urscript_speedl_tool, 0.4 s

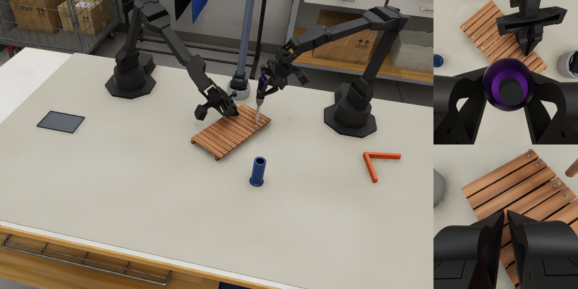R 112 852 1079, 61 77 20, 31 0 -95, 4. L 184 706 1018, -45 89 -3, -5 0 100, 29. Camera 887, 3 69 73, 100 -4 0

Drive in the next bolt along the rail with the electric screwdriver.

speedl(in_tool([0.000, 0.000, 0.000, 0.00, 0.00, 0.00]), a=5) # right
rq_move(239) # right
speedl(in_tool([0.000, 0.000, 0.000, 0.00, 0.00, 0.00]), a=5) # left
rq_move(158) # left
